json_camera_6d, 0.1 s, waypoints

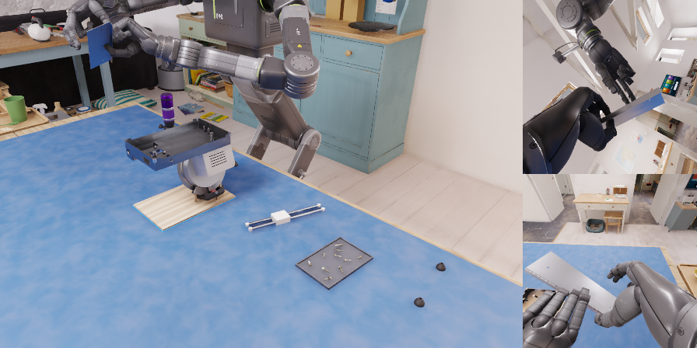R -439 -353 1116, 34 94 3, -87 33 -37, 74, tips 15 2 124, 24 91 126, 6 91 125, -10 41 66, -21 39 59. L -405 -326 1076, -81 45 -37, 45 89 7, 0, tips 18 -41 106, 19 -52 107, 7 -45 62, -10 -43 56, -22 -42 51. Base. Camera 621, 0 -87 -49
{"right": {"position": [-0.439, -0.353, 1.116], "rotation": [0.360, -0.104, -0.927, -0.867, 0.330, -0.374], "gripper": 0.074, "thumb": [0.015, 0.002, 0.124], "index": [0.024, 0.091, 0.126], "middle": [0.006, 0.091, 0.125], "ring": [-0.010, 0.041, 0.066], "little": [-0.021, 0.039, 0.059]}, "left": {"position": [-0.405, -0.326, 1.076], "rotation": [-0.365, 0.109, 0.924, 0.453, 0.889, 0.074], "gripper": 0.000, "thumb": [0.018, -0.041, 0.106], "index": [0.019, -0.052, 0.107], "middle": [0.007, -0.045, 0.062], "ring": [-0.010, -0.043, 0.056], "little": [-0.022, -0.042, 0.051]}, "base": [0.000, 0.000, 0.000]}

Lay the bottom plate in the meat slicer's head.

{"right": {"position": [-0.438, -0.353, 1.115], "rotation": [0.362, -0.102, -0.927, -0.866, 0.332, -0.375], "gripper": 0.074, "thumb": [0.015, 0.002, 0.124], "index": [0.023, 0.091, 0.125], "middle": [0.006, 0.092, 0.125], "ring": [-0.010, 0.041, 0.066], "little": [-0.021, 0.039, 0.060]}, "left": {"position": [-0.404, -0.325, 1.075], "rotation": [-0.366, 0.108, 0.924, 0.452, 0.889, 0.075], "gripper": 0.000, "thumb": [0.020, -0.051, 0.101], "index": [0.022, -0.040, 0.099], "middle": [0.007, -0.045, 0.062], "ring": [-0.010, -0.043, 0.056], "little": [-0.021, -0.042, 0.051]}, "base": [-0.001, 0.112, 0.001]}
